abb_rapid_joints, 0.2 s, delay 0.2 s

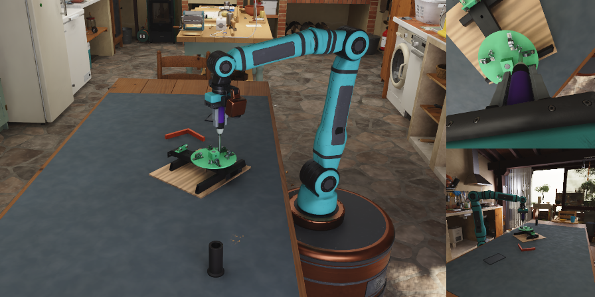R joints -27 -11 110 0 81 -103, 492 215 211, 1 1 -100, -77 -64 -1, 29. Base. Camera 379 1782 846, 6 -90 -43, -100 -7 1
MoveAbsJ [-26.5,-11.1,109.5,-0.1,81.3,-103.5], vmax, fine, tool0;
g_MoveTo 29.5;
Set_base [0.0,0.0,0.0];

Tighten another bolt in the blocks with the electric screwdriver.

MoveAbsJ [-26.4,-10.9,109.9,0.0,81.0,-103.6], vmax, fine, tool0;
g_MoveTo 0.3;
